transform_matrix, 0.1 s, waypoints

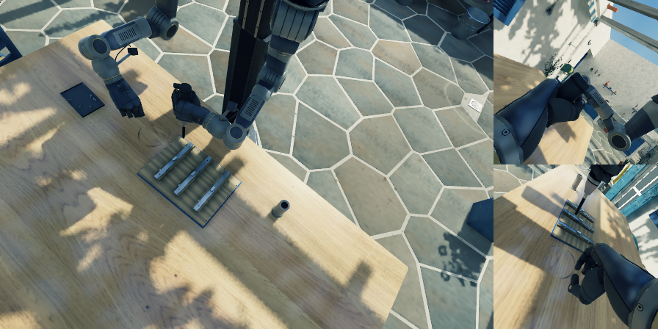R 405 -117 93, 0 0 -100, 13 99 0, 1, tips 18 35 107, 18 59 108, 6 43 74, -10 40 66, -21 39 60. L 305 14 263, -42 -90 -4, -87 42 -25, 0, tips 36 -65 102, 20 -35 71, 5 -34 71, -9 -30 67, -21 -29 66. Base. Camera 664 455 907, -42 -16 -89, -63 76 17
right matrix: -0.991 0.133 0.000 0.405 0.133 0.991 0.000 -0.117 0.000 0.000 -1.000 0.093; gripper: 0.001; thumb: 0.018 0.035 0.107; index: 0.018 0.059 0.108; middle: 0.006 0.043 0.074; ring: -0.010 0.040 0.066; little: -0.021 0.039 0.060
left matrix: -0.244 -0.872 -0.424 0.305 0.070 0.421 -0.905 0.014 0.967 -0.251 -0.041 0.263; gripper: 0.000; thumb: 0.036 -0.065 0.102; index: 0.020 -0.035 0.071; middle: 0.005 -0.034 0.071; ring: -0.009 -0.030 0.067; little: -0.021 -0.029 0.066
base: 0.000 0.000 0.000

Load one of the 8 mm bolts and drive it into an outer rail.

right matrix: -0.991 0.137 -0.009 0.405 0.137 0.991 0.000 -0.118 0.009 -0.001 -1.000 0.092; gripper: 0.002; thumb: 0.018 0.035 0.106; ring: -0.010 0.040 0.065
left matrix: -0.116 -0.931 -0.346 0.321 0.098 0.336 -0.937 0.027 0.988 -0.142 0.052 0.230; thumb: 0.033 -0.074 0.097; index: 0.021 -0.044 0.056; middle: 0.005 -0.043 0.056; ring: -0.009 -0.040 0.050; little: -0.023 -0.040 0.044
